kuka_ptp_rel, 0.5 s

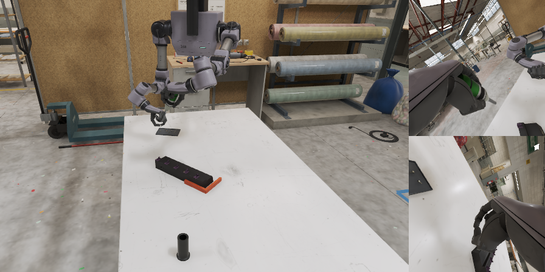R joints -2 0 108 54 -95 -107, 395 -110 127, 36 31 -88, -35 92 18, 0, tips 15 40 108, 21 51 110, 5 44 66, -12 42 59, -28 39 53. L joints 64 -2 43 64 -102 -75, 648 51 383, -7 -43 -90, 8 90 -44, 29, tips 14 -24 124, 22 -68 125, 5 -68 126, -12 -43 56, -28 -40 51. Torso joints 563. Base. Camera 1798 491 831, -87 -21 -45, -24 97 2

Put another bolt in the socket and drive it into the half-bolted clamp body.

R: PTP_REL {A1 14.84, A2 -0.50, A3 -14.85, A4 7.82, A5 2.05, A6 -10.07}
L: PTP_REL {A1 0.08, A2 0.00, A3 -0.14, A4 -0.01, A5 0.03, A6 -0.06}
L: GRIP(13.6)
L: SET_thumb({thumb_x 0.9, thumb_y -4.0, thumb_z -2.0})
L: SET_index({index_x 0.0, index_y 2.0, index_z -0.9})
L: SET_middle({middle_x 0.0, middle_y 1.9, middle_z -1.9})
